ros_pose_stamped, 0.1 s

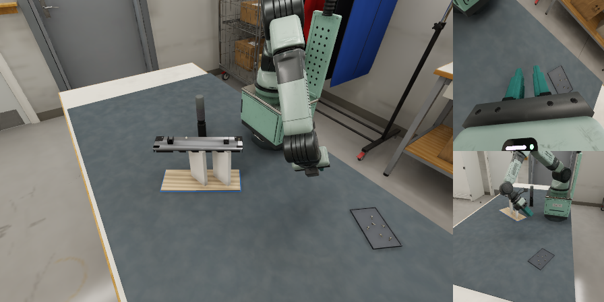R 164 363 947, -65 -15 -75, -63 66 41, 22. Camera 703 676 1482, -42 -64 -65, -84 55 0
pose: {position: {x: 0.1644, y: 0.3630, z: 0.9468}, orientation: {x: 0.402, y: -0.844, z: -0.077, w: 0.346}}
gripper: {position: 0.0224}

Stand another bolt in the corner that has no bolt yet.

pose: {position: {x: 0.1381, y: 0.4000, z: 0.9276}, orientation: {x: 0.511, y: -0.804, z: -0.039, w: 0.301}}
